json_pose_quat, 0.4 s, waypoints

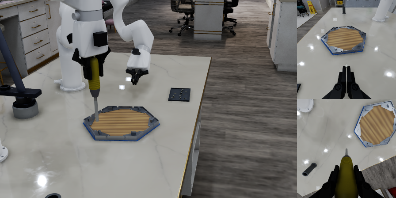R 422 -239 299, -1 0 -100, 50 86 -1, 34. L 409 257 94, 0 -86 -52, -100 0 0, 2. Camera 814 -1153 620, -22 89 -39, 97 23 -2
{"right": {"position": [0.422, -0.239, 0.299], "rotation": [0.002, -0.260, -0.966, 0.002], "gripper": 0.034}, "left": {"position": [0.409, 0.257, 0.094], "rotation": [0.348, 0.616, -0.616, 0.347], "gripper": 0.002}}

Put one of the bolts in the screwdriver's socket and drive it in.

{"right": {"position": [0.422, -0.233, 0.302], "rotation": [0.002, -0.256, -0.967, 0.002], "gripper": 0.000}, "left": {"rotation": [0.348, 0.616, -0.616, 0.346], "gripper": 0.000}}
